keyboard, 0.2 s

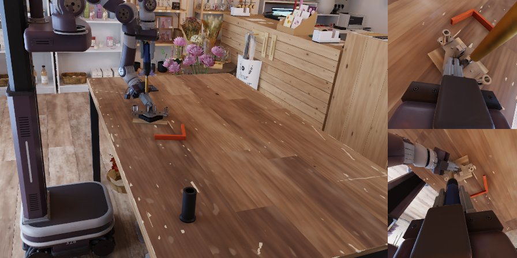R -182 373 1622, 1 100 3, 99 -1 -15, 34. L -161 614 1630, 61 58 -54, -67 0 -75, 4. Base. Camera 1426, 3 40 91, 100 -7 0

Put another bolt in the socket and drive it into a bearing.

R> a25 f12 s26 x10 L> f2 z3
